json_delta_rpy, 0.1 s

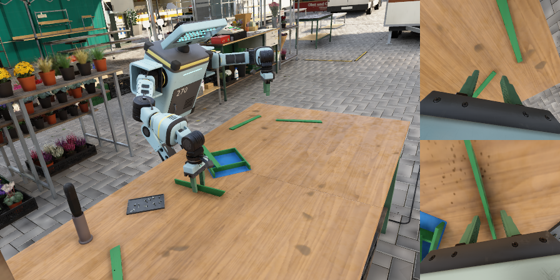R 578 -536 780, 0 0 -100, 5 -100 0, 46. L 512 239 961, -1 0 -100, -64 77 0, 48. Base. Camera 1301 -1357 1484, -56 72 -41, 81 58 -9

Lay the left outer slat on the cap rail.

{"right": {"grip": 0.05}}
